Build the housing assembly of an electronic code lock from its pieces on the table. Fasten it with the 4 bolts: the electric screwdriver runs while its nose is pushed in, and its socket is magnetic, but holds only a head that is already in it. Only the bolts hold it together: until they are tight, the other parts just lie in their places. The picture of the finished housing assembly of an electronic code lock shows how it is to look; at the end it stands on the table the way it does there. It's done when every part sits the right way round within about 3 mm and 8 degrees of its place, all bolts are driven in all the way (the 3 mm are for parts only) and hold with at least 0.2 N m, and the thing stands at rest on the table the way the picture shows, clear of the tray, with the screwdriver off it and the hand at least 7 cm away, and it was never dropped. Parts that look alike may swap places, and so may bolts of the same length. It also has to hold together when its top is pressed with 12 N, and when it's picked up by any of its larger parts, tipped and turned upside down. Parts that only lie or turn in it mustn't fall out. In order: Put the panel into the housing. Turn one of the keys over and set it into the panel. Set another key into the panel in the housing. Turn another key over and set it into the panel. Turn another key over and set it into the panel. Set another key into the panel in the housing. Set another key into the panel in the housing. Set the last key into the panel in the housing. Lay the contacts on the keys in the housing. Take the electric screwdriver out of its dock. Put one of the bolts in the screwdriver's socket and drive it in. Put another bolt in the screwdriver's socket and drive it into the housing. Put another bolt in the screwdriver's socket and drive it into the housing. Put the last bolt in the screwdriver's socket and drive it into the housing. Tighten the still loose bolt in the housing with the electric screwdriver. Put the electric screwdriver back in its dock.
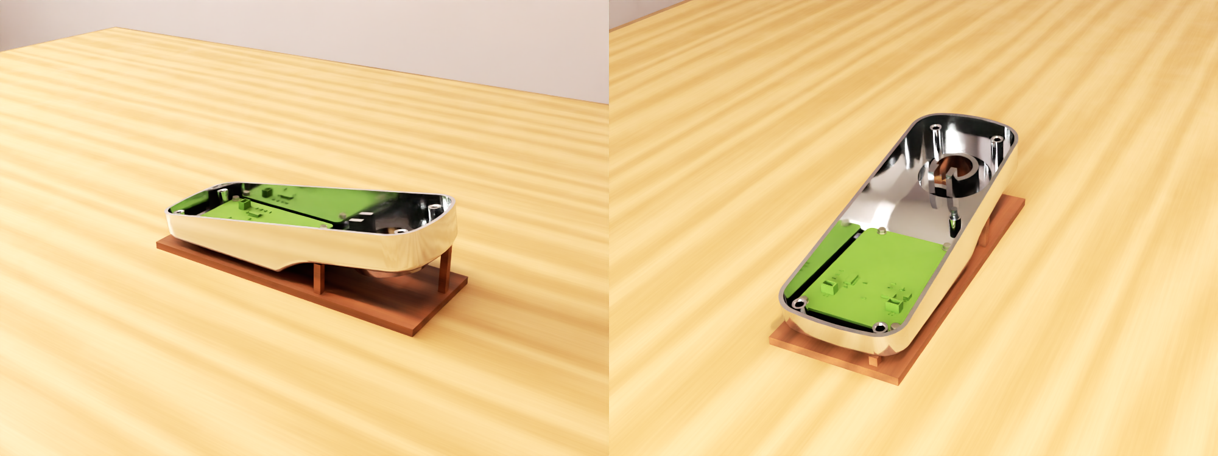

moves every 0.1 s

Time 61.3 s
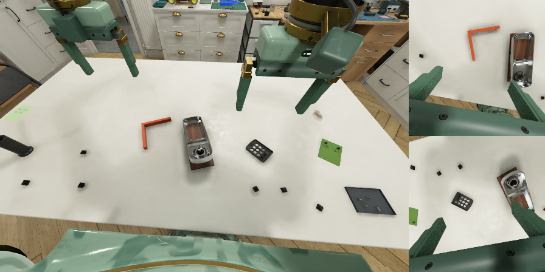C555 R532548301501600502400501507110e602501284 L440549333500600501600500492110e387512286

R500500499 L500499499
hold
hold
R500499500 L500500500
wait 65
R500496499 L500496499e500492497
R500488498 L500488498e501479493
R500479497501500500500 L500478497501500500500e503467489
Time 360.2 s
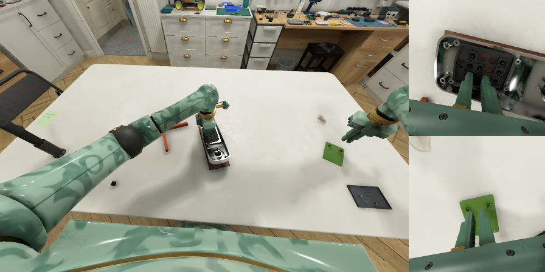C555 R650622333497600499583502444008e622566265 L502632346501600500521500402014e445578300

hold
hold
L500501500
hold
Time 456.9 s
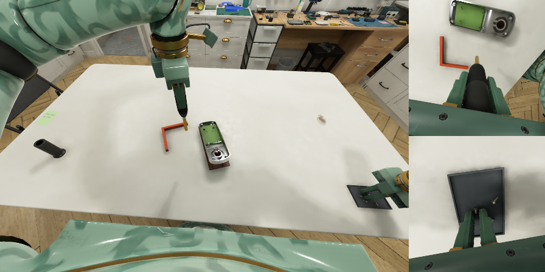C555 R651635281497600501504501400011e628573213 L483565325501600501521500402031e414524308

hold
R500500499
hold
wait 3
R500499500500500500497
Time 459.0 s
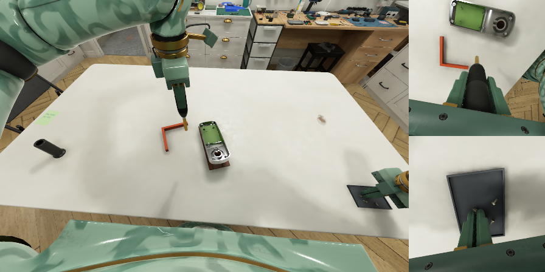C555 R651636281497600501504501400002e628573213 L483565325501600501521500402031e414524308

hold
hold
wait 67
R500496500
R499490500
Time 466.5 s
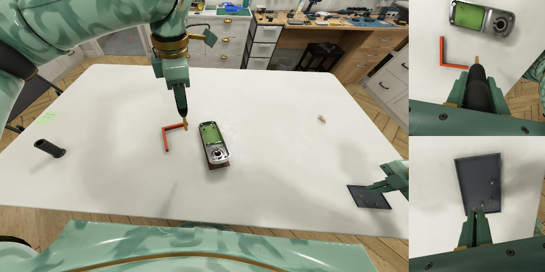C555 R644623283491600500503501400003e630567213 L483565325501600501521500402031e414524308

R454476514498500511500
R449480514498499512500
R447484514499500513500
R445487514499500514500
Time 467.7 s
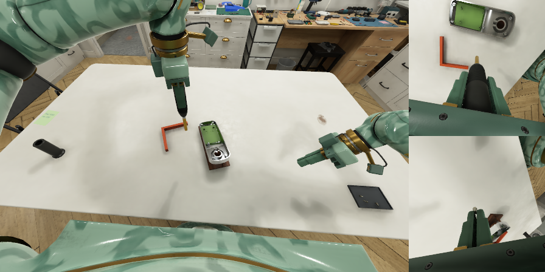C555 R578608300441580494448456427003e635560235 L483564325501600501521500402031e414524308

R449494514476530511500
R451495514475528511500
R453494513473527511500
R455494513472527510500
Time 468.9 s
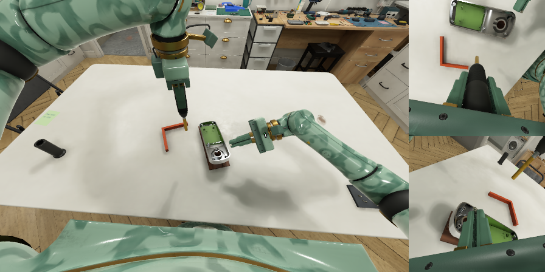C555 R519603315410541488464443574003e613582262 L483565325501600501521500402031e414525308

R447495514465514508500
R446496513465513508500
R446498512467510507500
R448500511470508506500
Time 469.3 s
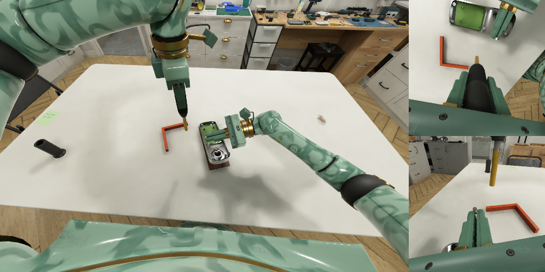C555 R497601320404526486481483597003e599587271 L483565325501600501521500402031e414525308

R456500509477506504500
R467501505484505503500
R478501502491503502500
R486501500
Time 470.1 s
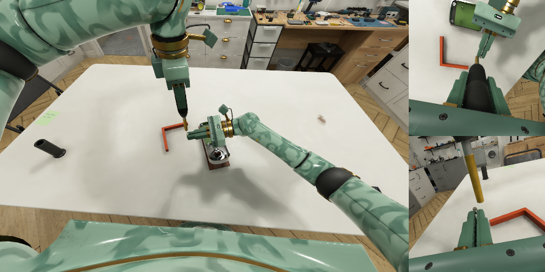C555 R483602322403519486487503599003e587590277 L483565325501600501521500402031e414525308

hold
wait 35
R500499502
R498498505
R497497507
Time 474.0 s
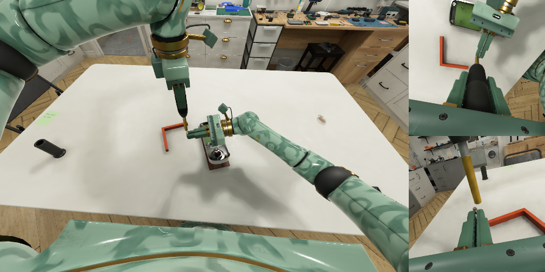C555 R482602323403519486486503599003e586590277 L483565325501600501521500402031e414525308

R498497506
R499496504
R499496502
R499496500
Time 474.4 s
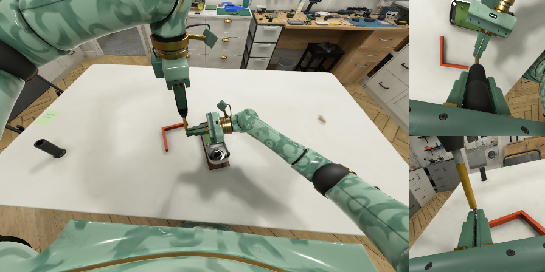C555 R482600325403519486486503599003e585589279 L483565325501600501521500402031e414525308

R500496499
R501496499
R501495499
R500494500500500501509
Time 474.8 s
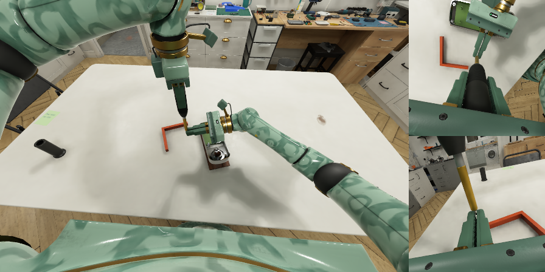C555 R482599325403520486487503599003e586589279 L483565325501600500521500402031e414524308

R499493500500500502500
R499493500500500503500 L500500499
R500493499500500504500
R500494499500500505500
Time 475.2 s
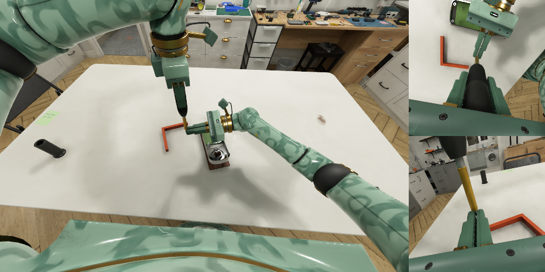C555 R482598325402517486486503599003e585589279 L483565325501600501521501402031e414524308

R500495500499500506500
R499497500499500507500
R499497499500500507500
R499497499500500506500
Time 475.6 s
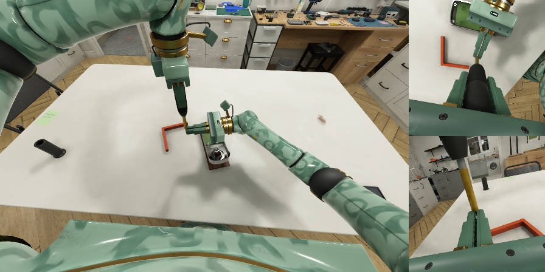C555 R482597325401508486486502599003e583592277 L483564325501600501521501402031e414524308

R500497499499500505500
R500497500499500504500
R500498500 L500503498500501500500
L500502498
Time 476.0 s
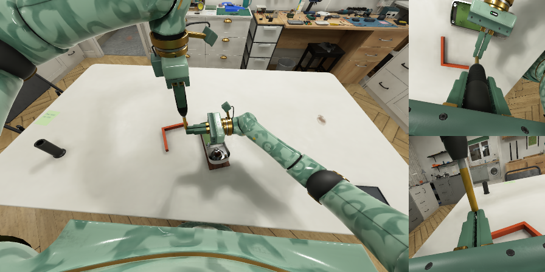C555 R482597325401504486486503599003e582593276 L483564325501600501521501402031e414524308

R500498499500500501509
R500499499500500500500 L500499499500500500500
R500500499500500500500
hold
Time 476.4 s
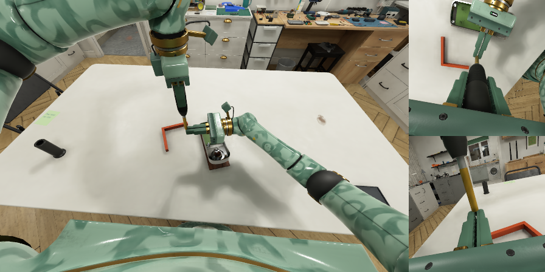C555 R482597325401505486486503599003e582593276 L483564325501600501521501402031e414524307

hold
hold
R500498499
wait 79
R500499500
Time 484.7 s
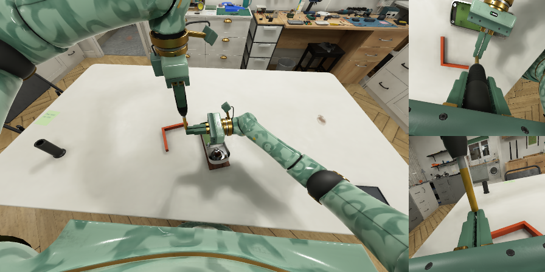C555 R482597325401505486486503599003e582593276 L483564325501600501521501402031e414524307

R500501500
R500502499
hold
R500501499
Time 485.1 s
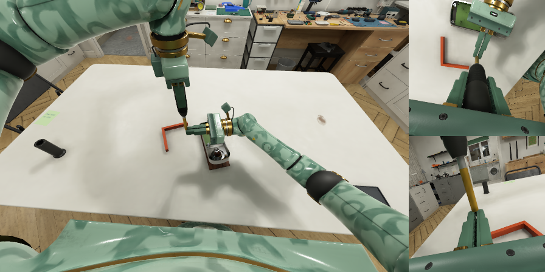C555 R482598325401504486486503599003e582594275 L483565325501600501521501402031e414524307

R500501499500500500519
hold
hold
R500500499
hold
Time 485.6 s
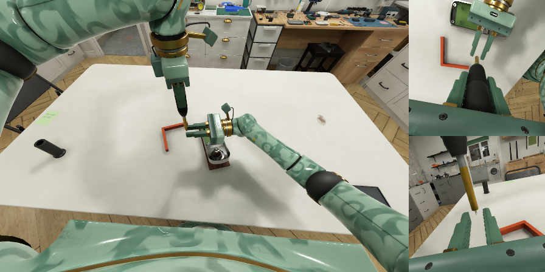C555 R482598325401504486486503599022e582594275 L483565325501600501521501402031e414524308

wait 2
R501500500
R504501500
R507502500
R510503500
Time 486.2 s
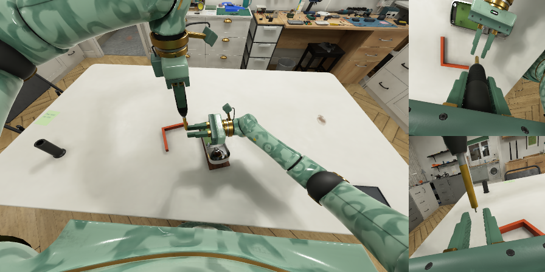C555 R483599325401504486486503599022e582594275 L483565325501600501521501402031e414524307

R511503500
R510503501
R506502500
hold
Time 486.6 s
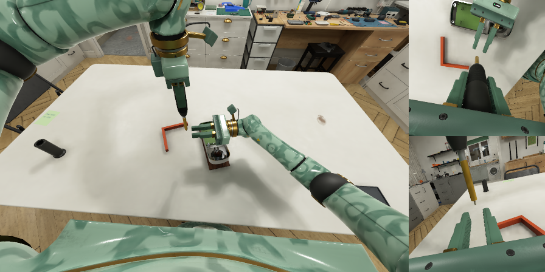C555 R487600325401504486487503599022e584594274 L483565325501600501521501402031e414524307

R501500499
hold
hold
hold
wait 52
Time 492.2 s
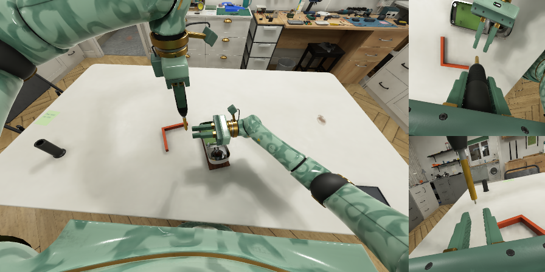C555 R487600325401504486486503599022e584594274 L483565325501600501521501402031e414524308

R503499499500500499500 L501499500
R510500497499500498500 L505500501
R522501493498500496500 L511504504
R537502488496500493500 L519510507
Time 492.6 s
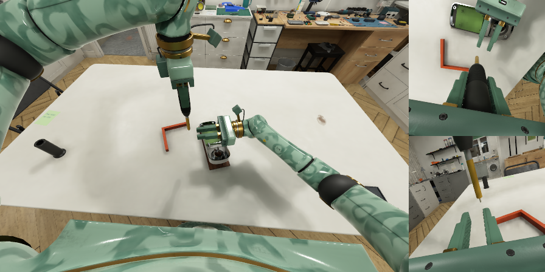C555 R494601324401508486487505599022e589593273 L486566327501600501521501402031e416525308

R547503484495501490500 L525516509
R552503481494501488500 L531523509
R552503480493501487500 L531529509
R552503481492501486500 L526534508e526530505
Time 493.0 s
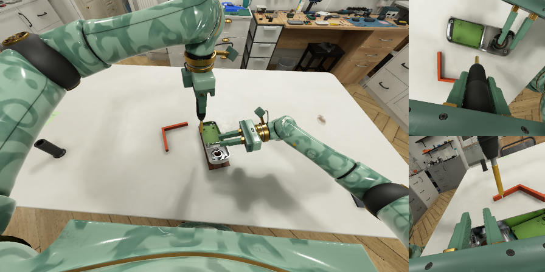C555 R515602317404524487491516598022e608585265 L498577331501600501521501402031e427531312

R552504482492501486500 L519533506
R552504483492502485500 L511528502
R553504483493503484500 L505519500
R552505483492504483500 L502513500
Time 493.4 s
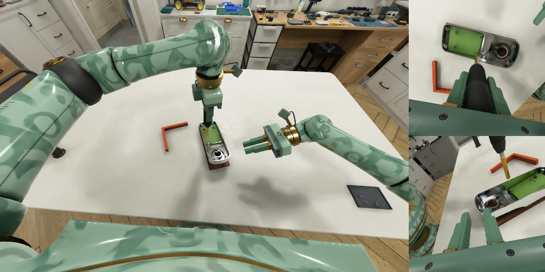C555 R537604310411544488501528596022e623572257 L502588332501600501521501402031e433541312

R552506483492504483500 L501508500
R554506483492505483500 L501504500
R556506482492506482500 L500501499
R556505481493506482500
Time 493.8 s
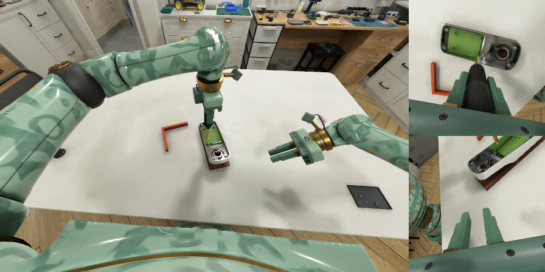C555 R559607304423563489517536592022e633558247 L503590332501600501521501402031e433543312

R555506482493507482500 L499499499
R554506483493508481500
R554506484494508481500
R554506482494508482500
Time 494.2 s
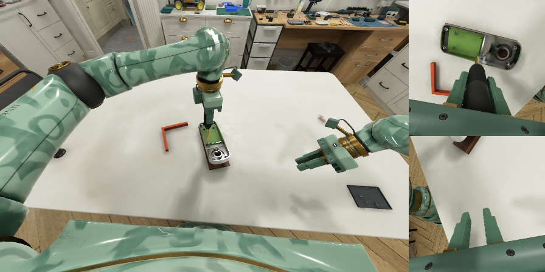C555 R581609298441580491537536586022e638545237 L503590332501600501521501402031e433543312

R555507481495509483500
R556506480496509483500
R557505481496509483500
R556506483497509483500
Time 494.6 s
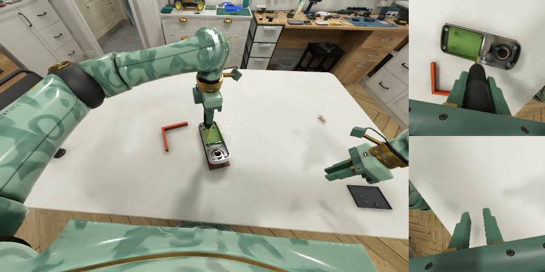C555 R605612291461592493556530577022e639534228 L503590332501600501521501402031e433543312

R555507484498510483500
R555506484498509484500
R556506483499509485500
R554508483499509486500
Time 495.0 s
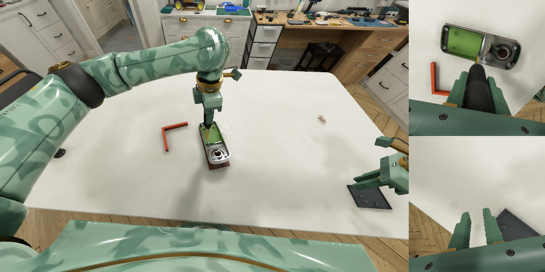C555 R628616284481598495571517568022e638527222 L503590332501600501521501402031e433543312

R553511483500508487500
R551515484500507488500
R545516486500506490500e500503498
R532517490501505493500
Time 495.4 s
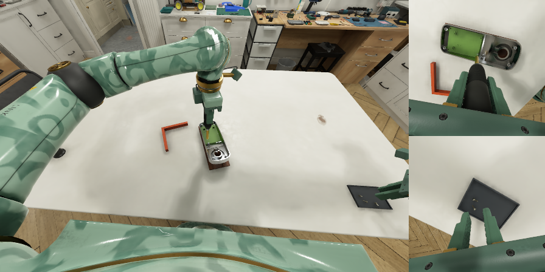C555 R648622279495600496579506561022e638525220 L503590332501600501521501402031e433543312

R519515494501503495500
R508513497500501496500
R503509499500501498500
R500506500
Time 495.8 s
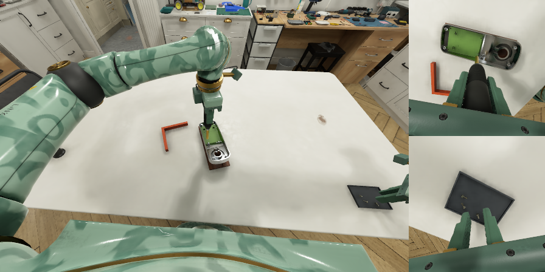C555 R652627278499600497581502559022e638527221 L503589332501600501521501402031e433543312

R500503500
hold
R499500499
R499500499
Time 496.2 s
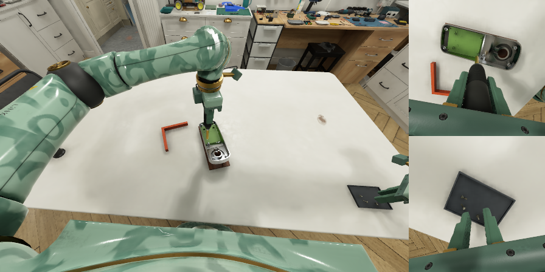C555 R651627278499600497581502559022e638527222 L503589332501600501521501402031e433543312

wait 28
L500500499
L500501499
L500503499
L500504500
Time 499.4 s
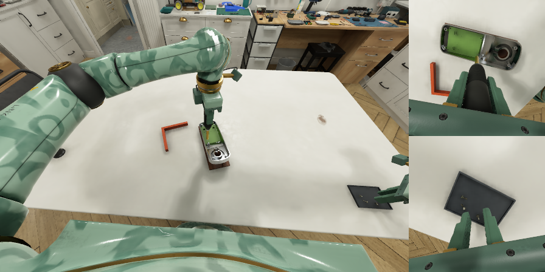C555 R651627278499600497581502559022e638527222 L503590332501600501521501402031e433544312

L500505500
L501505500
L500504499
L500504499
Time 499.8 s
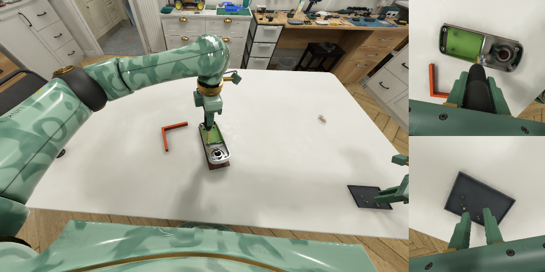C555 R651627278499600497581502559022e638527222 L503593332501600501521501402031e433545312

L499505499
L499505500
L499504500
L500503500
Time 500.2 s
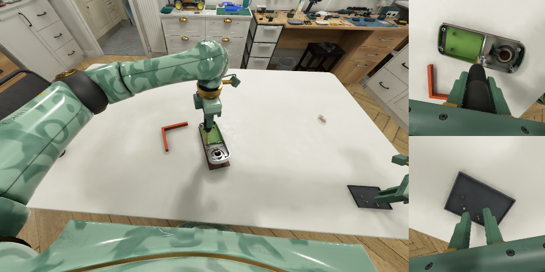C555 R651627278499600497581502559022e638527222 L503595332501600501521501402031e433547311

L500502499
L500501499
hold
L499500500
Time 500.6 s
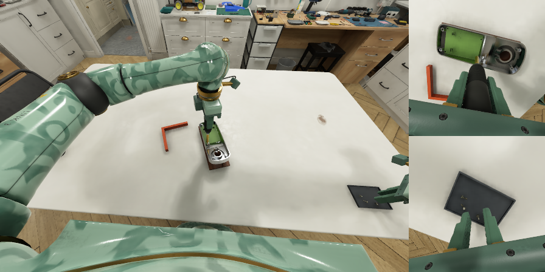C555 R651627278499600497581502559022e638527222 L503596332501600501521501402031e433548311

hold
L500500499
hold
hold
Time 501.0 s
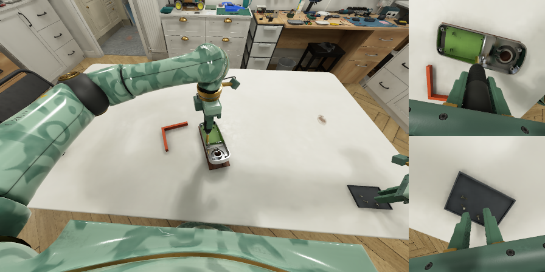C555 R651627278499600497581502559022e638527222 L503597332501600501521501402031e433548311

L500500499
hold
L500499500
hold
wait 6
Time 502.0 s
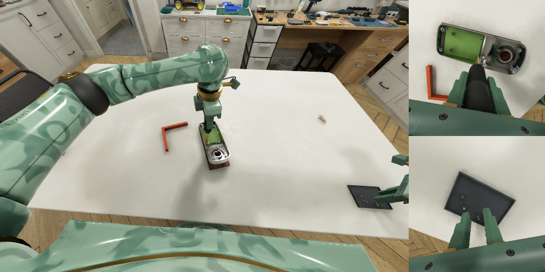C555 R651627278499600497581502559022e638527222 L503597332501600501521501402031e433548311

hold
L500499500
L500499501
L499500500
hold
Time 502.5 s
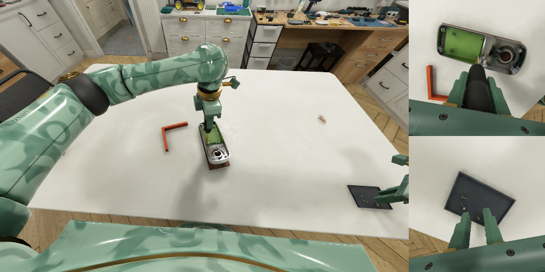C555 R651627278499600497581502559022e638527222 L503597332501600501521501402031e433548311

L498500499
L499500499
hold
L500500498
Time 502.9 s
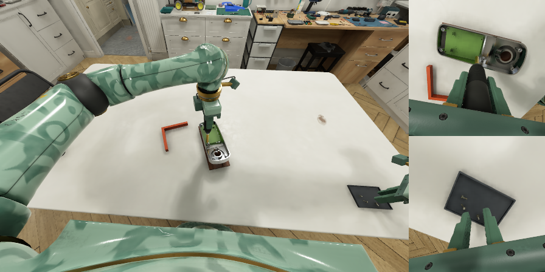C555 R651627278499600497581502559022e638527222 L503597332501600502521501402031e433548311

L500500498
L500500498499500500500
hold
L501500499
